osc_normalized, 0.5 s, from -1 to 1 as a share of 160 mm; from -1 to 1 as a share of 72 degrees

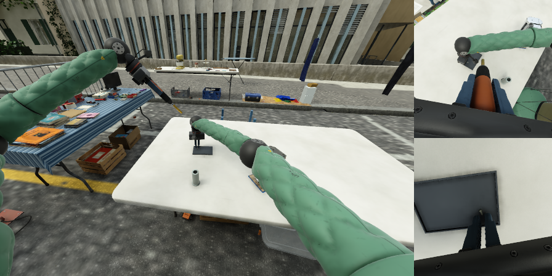R 972 209 22, 0 0 -100, -21 98 0, 9. L 794 343 478, 26 -55 -79, -90 -43 0, 29. Base. Camera 154 20 668, 82 11 -56, 14 -99 0

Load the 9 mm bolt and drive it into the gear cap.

[0.000, -0.002, -0.028, 0.000, 0.000, 0.000, 0.83, 0.000, 0.000, 0.000, 0.000, 0.000, 0.000, 1.00, 0.000, 0.000, 0.000]
